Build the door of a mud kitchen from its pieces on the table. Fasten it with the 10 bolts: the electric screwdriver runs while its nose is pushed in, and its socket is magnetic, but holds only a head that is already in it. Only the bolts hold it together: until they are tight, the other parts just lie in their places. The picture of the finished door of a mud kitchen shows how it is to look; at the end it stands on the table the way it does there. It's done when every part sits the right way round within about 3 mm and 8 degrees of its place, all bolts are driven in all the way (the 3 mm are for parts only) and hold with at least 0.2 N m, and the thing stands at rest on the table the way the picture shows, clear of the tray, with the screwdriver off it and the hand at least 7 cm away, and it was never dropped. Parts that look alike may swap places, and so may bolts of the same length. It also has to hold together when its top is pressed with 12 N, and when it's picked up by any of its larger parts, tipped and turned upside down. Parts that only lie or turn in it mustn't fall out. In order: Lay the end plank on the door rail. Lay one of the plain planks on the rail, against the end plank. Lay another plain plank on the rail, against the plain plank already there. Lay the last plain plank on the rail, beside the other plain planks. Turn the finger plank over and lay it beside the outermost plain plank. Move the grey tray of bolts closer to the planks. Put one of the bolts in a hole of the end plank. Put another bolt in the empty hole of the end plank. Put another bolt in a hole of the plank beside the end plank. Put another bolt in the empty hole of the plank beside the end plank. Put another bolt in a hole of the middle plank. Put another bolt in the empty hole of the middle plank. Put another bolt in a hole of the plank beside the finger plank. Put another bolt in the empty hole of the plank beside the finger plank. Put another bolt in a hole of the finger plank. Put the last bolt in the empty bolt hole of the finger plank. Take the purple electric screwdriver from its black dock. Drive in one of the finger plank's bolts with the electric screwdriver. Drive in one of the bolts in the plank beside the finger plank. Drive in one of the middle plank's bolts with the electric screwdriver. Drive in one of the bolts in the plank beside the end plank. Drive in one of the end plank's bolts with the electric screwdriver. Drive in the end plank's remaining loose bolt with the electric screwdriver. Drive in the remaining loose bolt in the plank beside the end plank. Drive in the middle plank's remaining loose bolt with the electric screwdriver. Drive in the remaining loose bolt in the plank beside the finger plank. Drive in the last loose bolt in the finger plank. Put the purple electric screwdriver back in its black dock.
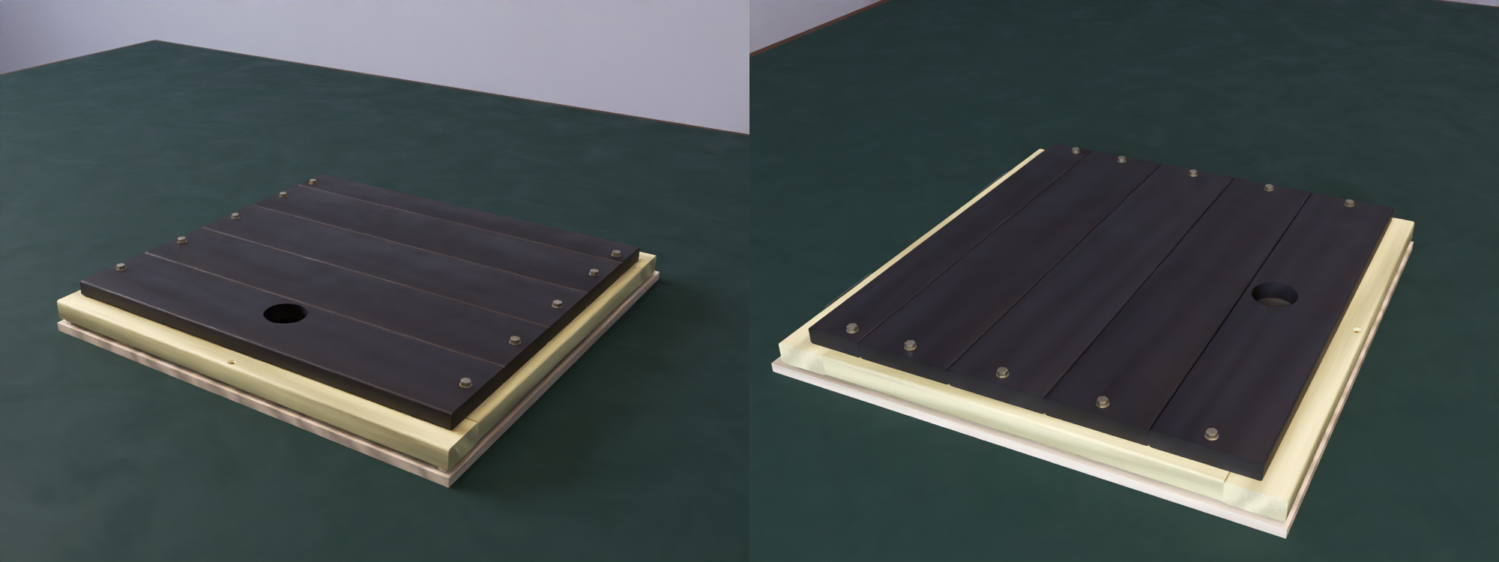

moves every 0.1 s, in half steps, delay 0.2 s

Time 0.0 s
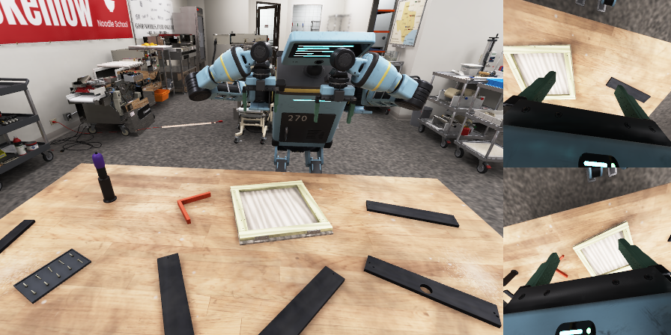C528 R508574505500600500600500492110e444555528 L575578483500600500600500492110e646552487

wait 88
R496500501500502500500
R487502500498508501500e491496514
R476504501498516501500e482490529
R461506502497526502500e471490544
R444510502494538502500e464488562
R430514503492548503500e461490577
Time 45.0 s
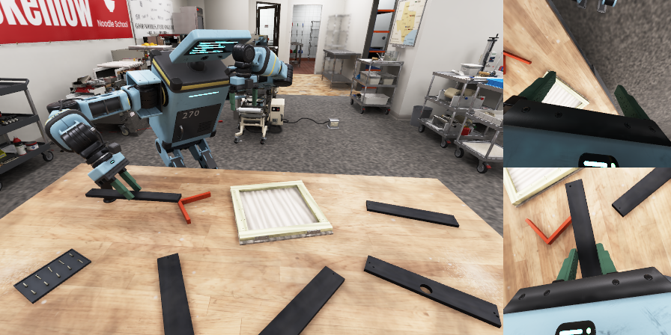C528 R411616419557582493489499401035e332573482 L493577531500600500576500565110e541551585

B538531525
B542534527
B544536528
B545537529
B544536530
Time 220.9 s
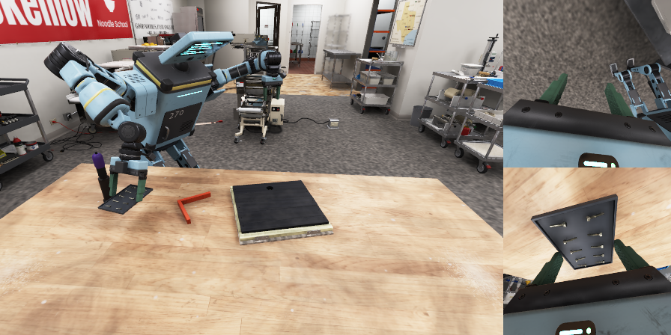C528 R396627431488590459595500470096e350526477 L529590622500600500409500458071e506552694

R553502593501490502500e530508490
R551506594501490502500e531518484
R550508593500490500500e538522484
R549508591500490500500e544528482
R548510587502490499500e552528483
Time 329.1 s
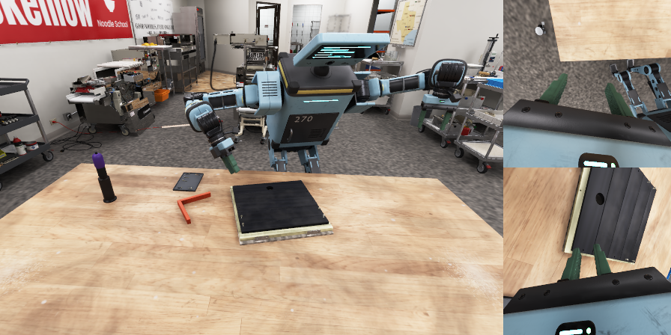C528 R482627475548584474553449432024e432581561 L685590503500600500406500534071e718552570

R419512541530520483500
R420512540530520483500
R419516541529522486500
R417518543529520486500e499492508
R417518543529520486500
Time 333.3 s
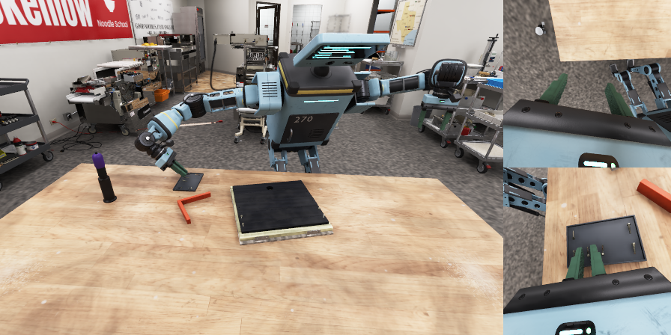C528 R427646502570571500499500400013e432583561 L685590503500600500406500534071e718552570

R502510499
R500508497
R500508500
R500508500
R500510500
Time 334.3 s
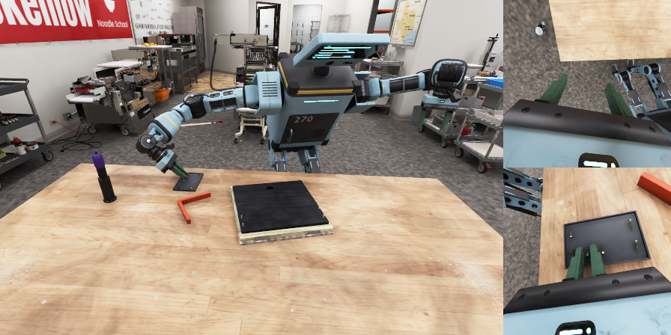C528 R427649502571571498497500400013e432583561 L685590503500600500406500534071e718552570

hold
R498500501500500500487
hold
R500500500
hold
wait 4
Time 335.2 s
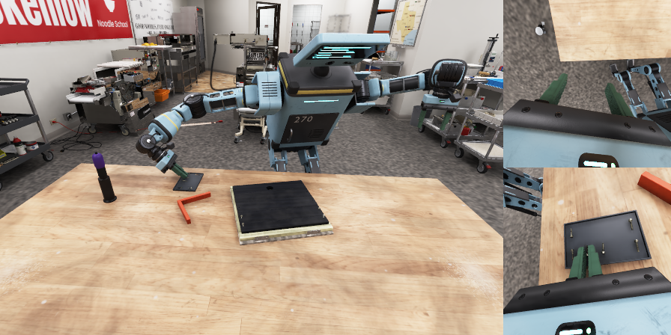C528 R427649502570571498497500400006e432583561 L685590503500600500406500534071e718552570

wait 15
R500498500
R500492500
R500484500
R503474498500500503500
R510464490499500506500
R518458484498500511500
R530458473498498517500
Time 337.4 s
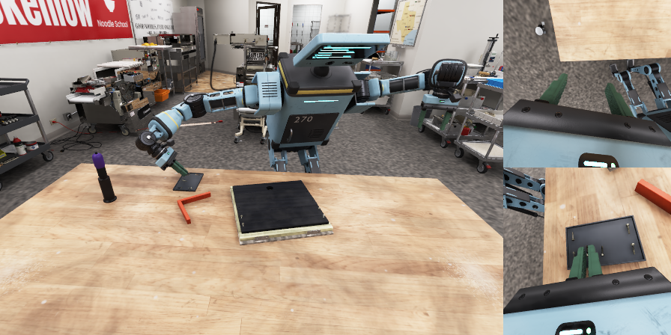C528 R427644502569572498497500400006e432583563 L685590503500600500406500534071e718552570

R538462461496498525500
R547468449496498531500
R553476445495496534500
R557482442495496536500
R558486441493496538500
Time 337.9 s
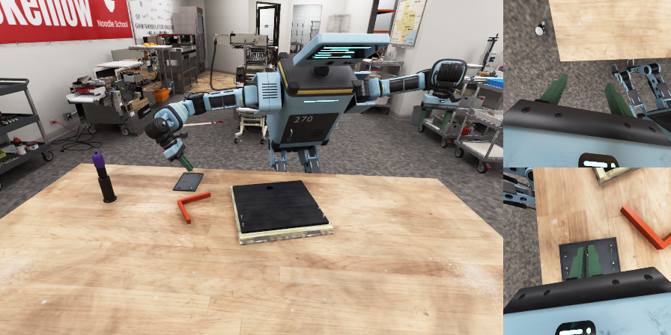C528 R437634492552585497499497400006e432582567 L685590503500600500406500534071e718552570

R558488441493496538500
R557488439496496538500
R555490441496496538500
R555492441496496538500
R557496442496496538500
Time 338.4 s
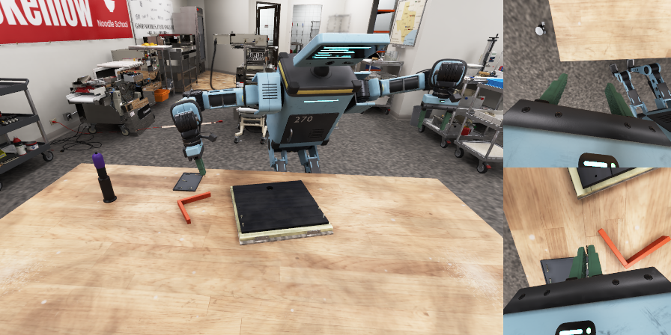C528 R453631476519598494505493400006e432577557 L685590503500600500406500534071e718552570

R555498441496496538500
R557500439498496537500
R557500439499496538500e546470392
R558500441499496538500 Le500500500
R557500442497496540500e568478394
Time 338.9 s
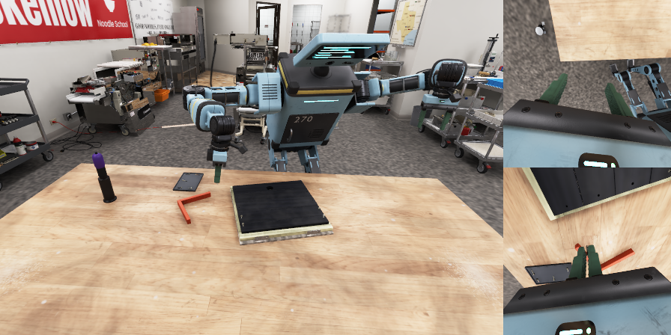C528 R468630460483598492512494401006e437568533 L685590503500600500406500534071e718552570

R557502442498496537500 Le501494502
R552510446499498536500e582496406
R550508447497496532500
R539526463500496527500
R530520470499498518500
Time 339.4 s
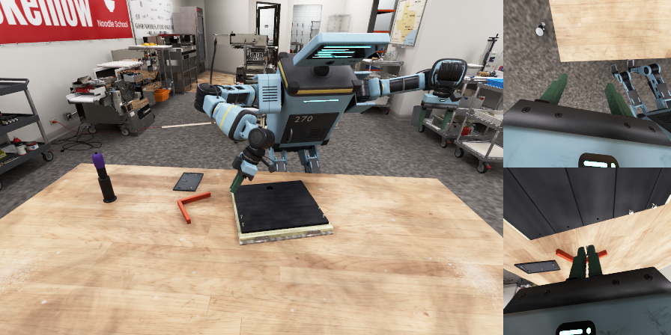C528 R484631444451587490516497401006e457561505 L685590503500600500406500534071e718552570

R520524483500500513500
R510522490
R504518495
R500512500500498500500
hold
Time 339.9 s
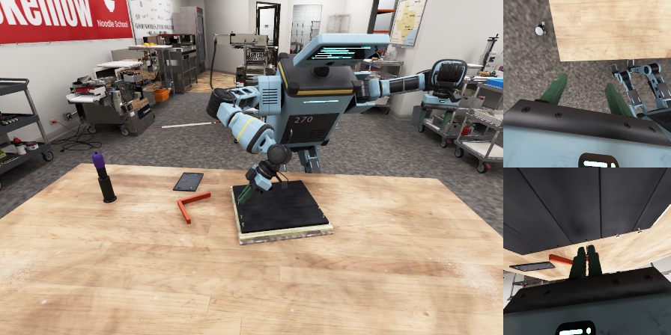C528 R490637438440579489517500402006e471564493 L685590503500600500406500534071e718552570

hold
hold
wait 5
R500504500
R500506500
R500508500
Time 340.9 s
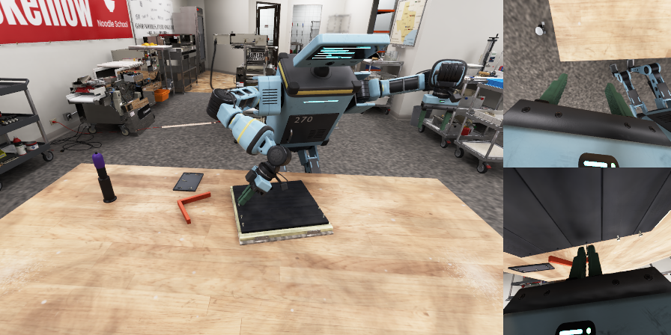C528 R490638438440579488518499402006e471565493 L685590503500600500406500534071e718552570

R500508500
R500508500
R500508500
R500510500
R500500500
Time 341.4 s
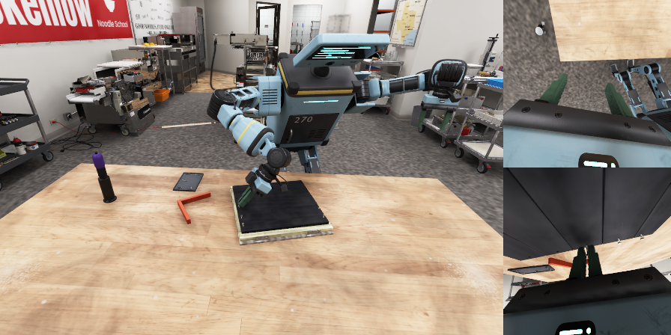C528 R490640438440579488518499402006e471565493 L685590503500600500406500534071e718552570

hold
hold
hold
hold
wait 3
R500502500
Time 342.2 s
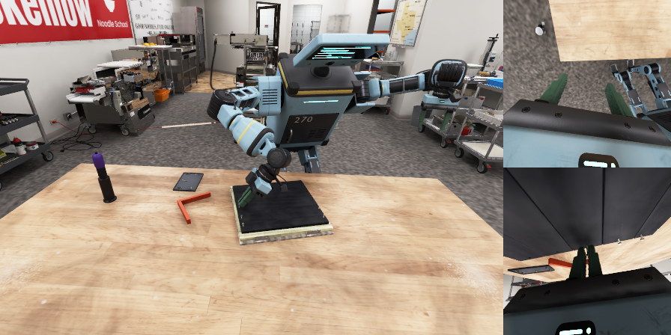C528 R490640438440579488518500402006e471565493 L685590503500600500406500534071e718552570

R500504500
R500506500
R500506500
hold
hold
hold
